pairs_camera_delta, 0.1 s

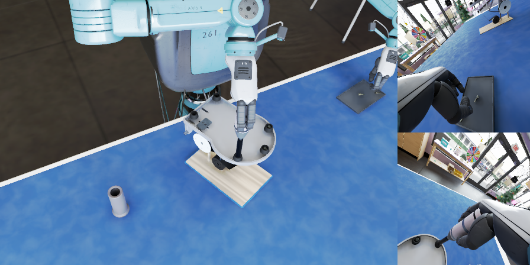R 99 -33 845, 3 66 75, -8 75 -66, 27, tips 7 28 123, 24 68 125, 6 70 125. L 580 -161 1322, -18 58 79, 22 -76 61, 4, tips 17 -33 106, 18 -61 108, 7 -43 74. Base. Camera 980, 0 -63 -78

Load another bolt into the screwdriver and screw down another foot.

R: position x=+0 y=+3 z=+3 rotation rx=+0.3 ry=+0.0 rz=+0.1 grip=-15 thumb thumb_x=+4 thumb_y=+17 thumb_z=-4 index index_x=-1 index_y=-7 index_z=-1 middle middle_x=+0 middle_y=-10 middle_z=-3 | L: position x=+0 y=+0 z=+0 rotation rx=+0.1 ry=-0.1 rz=+0.0 thumb thumb_x=+0 thumb_y=+0 thumb_z=+0 index index_x=+0 index_y=+0 index_z=+0 middle middle_x=-1 middle_y=-1 middle_z=+0
